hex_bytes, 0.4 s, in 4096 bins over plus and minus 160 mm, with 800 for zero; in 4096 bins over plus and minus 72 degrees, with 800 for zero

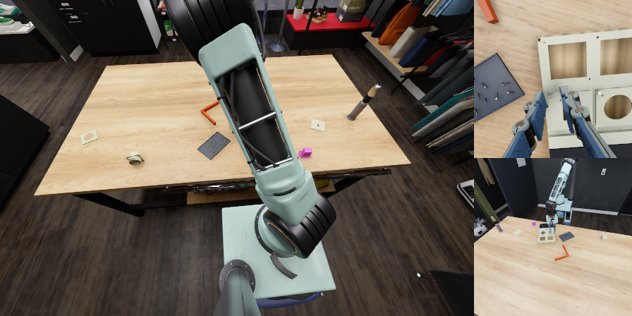R 13 582 529, 0 100 0, 81 0 58, 24. Base. Camera 1428, 0 87 50, 100 0 0

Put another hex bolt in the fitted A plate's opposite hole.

8087F87C880080154DD34800800800
